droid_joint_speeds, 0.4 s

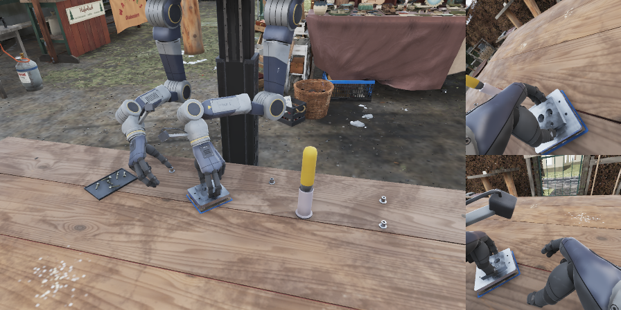R joints 18 1 -10 92 45 -61 -5, 475 -102 71, 0 67 -74, 100 0 0, 83, tips 15 -2 124, 24 95 126, 7 96 126, -10 40 66, -21 39 60. L joints -19 22 -25 77 -28 -95 85, 476 52 41, 0 0 -100, -69 -72 0, 51, tips 15 -15 125, 25 -79 125, 7 -82 125, -10 -42 56, -21 -41 51. Torso joints 619. Base. Camera 1216 359 662, -81 -24 -54, -26 96 -4

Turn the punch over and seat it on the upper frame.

[0.00, 0.00, 0.00, 0.00, 0.00, 0.00, 0.00, 0.14, 0.000, 0.000, 0.000, 0.000, 0.000, 0.000, 0.000, 0.000, 0.000, 0.000, 0.000, 0.000, 0.000, 0.000, 0.000, 0.00, 0.02, 0.01, 0.08, 0.00, -0.09, -0.05, 0.63, 0.000, 0.000, 0.000, 0.000, 0.000, 0.000, 0.000, 0.000, 0.000, 0.001, -0.004, 0.000, -0.001, -0.004, -0.003, 0.000, 0.000, 0.000, 0.000]
